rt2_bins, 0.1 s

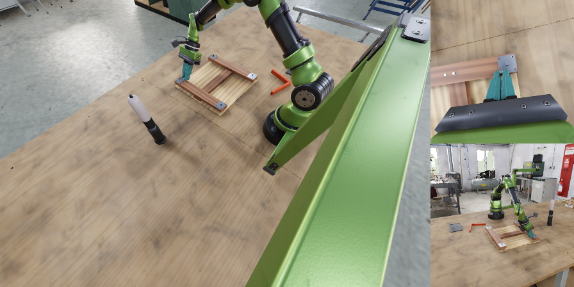R 523 37 47, 3 48 -88, 100 -4 1, 6. Camera 19 449 527, 29 -37 -88, -79 -61 0

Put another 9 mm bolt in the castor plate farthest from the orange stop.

0 128 128 128 128 128 128 198
